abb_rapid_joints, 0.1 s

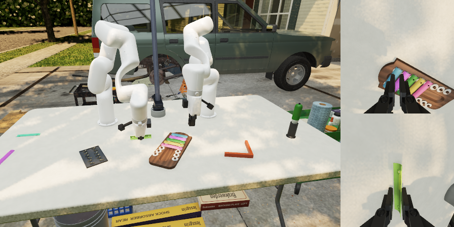R joints -104 -18 134 136 30 62 97, 316 -133 796, -47 0 -88, -88 0 47, 16. L joints -27 -25 61 151 35 46 96, 350 138 869, 0 -5 -100, 100 0 0, 8. Camera 1308 -144 1360, -90 16 -41, 17 99 0
T_ROB_R: MoveAbsJ [-104.3,-18.2,133.6,136.0,29.9,61.7,96.5], vmax, fine, tool0;
T_ROB_R: g_MoveTo 15.6;
T_ROB_L: MoveAbsJ [-27.3,-25.4,61.2,151.0,35.1,46.0,95.8], vmax, fine, tool0;
T_ROB_L: g_MoveTo 7.8;

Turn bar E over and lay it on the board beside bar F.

T_ROB_R: MoveAbsJ [-96.0,-9.3,129.5,145.2,23.7,47.6,104.2], vmax, fine, tool0;
T_ROB_R: g_MoveTo 32.1;
T_ROB_L: MoveAbsJ [-27.2,-25.5,61.1,151.0,35.1,46.0,95.8], vmax, fine, tool0;
T_ROB_L: g_MoveTo 8.9;
